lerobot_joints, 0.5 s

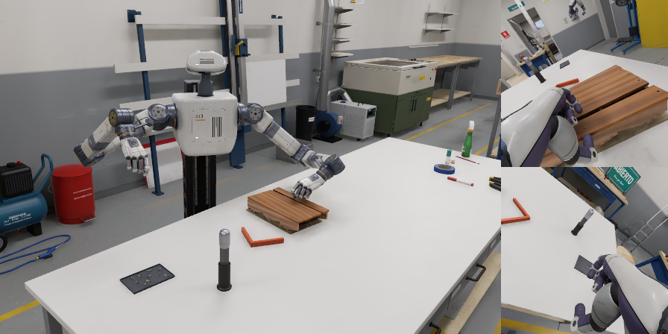R joints 40 62 -11 116 73 -92 13, 501 -340 258, 0 0 -100, 94 34 0, 30, tips 16 16 107, 16 79 108, 6 44 74, -10 40 66, -21 39 60. L joints 10 49 1 93 103 -91 -57, 438 326 64, -14 -34 -93, -35 89 -27, 25, tips 16 -19 107, 16 -74 107, 6 -44 74, -10 -40 66, -21 -39 60. Torso joints 632. Base. Camera 2031 -423 815, -90 30 -33, 30 95 3
{"right_j1.pos": 40.0, "right_j2.pos": 62.1, "right_j3.pos": -10.9, "right_j4.pos": 116.0, "right_j5.pos": 73.0, "right_j6.pos": -91.6, "right_j7.pos": 12.6, "right_grip.pos": 32, "right_thumb_x.pos": 16.2, "right_thumb_y.pos": 15.7, "right_thumb_z.pos": 107.3, "right_index_x.pos": 16.0, "right_index_y.pos": 78.8, "right_index_z.pos": 107.9, "right_middle_x.pos": 6.3, "right_middle_y.pos": 43.5, "right_middle_z.pos": 74.3, "right_ring_x.pos": -9.6, "right_ring_y.pos": 40.4, "right_ring_z.pos": 66.2, "right_little_x.pos": -20.8, "right_little_y.pos": 38.6, "right_little_z.pos": 59.8, "left_j1.pos": 9.5, "left_j2.pos": 49.0, "left_j3.pos": 1.5, "left_j4.pos": 93.1, "left_j5.pos": 103.1, "left_j6.pos": -90.6, "left_j7.pos": -57.2, "left_grip.pos": 26, "left_thumb_x.pos": 16.2, "left_thumb_y.pos": -18.6, "left_thumb_z.pos": 107.0, "left_index_x.pos": 16.5, "left_index_y.pos": -74.5, "left_index_z.pos": 107.1, "left_middle_x.pos": 6.2, "left_middle_y.pos": -43.6, "left_middle_z.pos": 73.7, "left_ring_x.pos": -10.2, "left_ring_y.pos": -40.3, "left_ring_z.pos": 65.9, "left_little_x.pos": -21.5, "left_little_y.pos": -38.7, "left_little_z.pos": 59.6, "t1.pos": 631.5, "forward.pos": 0.0, "left.pos": 0.0, "turn_left.pos": 0.0}

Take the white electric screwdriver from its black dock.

{"right_j1.pos": 40.0, "right_j2.pos": 62.1, "right_j3.pos": -10.9, "right_j4.pos": 116.0, "right_j5.pos": 73.0, "right_j6.pos": -91.6, "right_j7.pos": 12.6, "right_grip.pos": 31, "right_thumb_x.pos": 16.2, "right_thumb_y.pos": 15.7, "right_thumb_z.pos": 107.3, "right_index_x.pos": 16.0, "right_index_y.pos": 78.8, "right_index_z.pos": 107.9, "right_middle_x.pos": 6.3, "right_middle_y.pos": 43.5, "right_middle_z.pos": 73.7, "right_ring_x.pos": -9.7, "right_ring_y.pos": 40.4, "right_ring_z.pos": 65.6, "right_little_x.pos": -20.6, "right_little_y.pos": 38.6, "right_little_z.pos": 59.8, "left_j1.pos": 10.1, "left_j2.pos": 48.5, "left_j3.pos": 0.8, "left_j4.pos": 93.6, "left_j5.pos": 102.6, "left_j6.pos": -90.1, "left_j7.pos": -56.5, "left_grip.pos": 27, "left_thumb_x.pos": 15.6, "left_thumb_y.pos": -18.2, "left_thumb_z.pos": 107.2, "left_index_x.pos": 16.5, "left_index_y.pos": -74.6, "left_index_z.pos": 107.1, "left_middle_x.pos": 6.2, "left_middle_y.pos": -44.0, "left_middle_z.pos": 73.5, "left_ring_x.pos": -10.2, "left_ring_y.pos": -39.8, "left_ring_z.pos": 65.9, "left_little_x.pos": -21.2, "left_little_y.pos": -38.8, "left_little_z.pos": 58.9, "t1.pos": 631.5, "forward.pos": 0.1, "left.pos": -0.1, "turn_left.pos": 0.0}
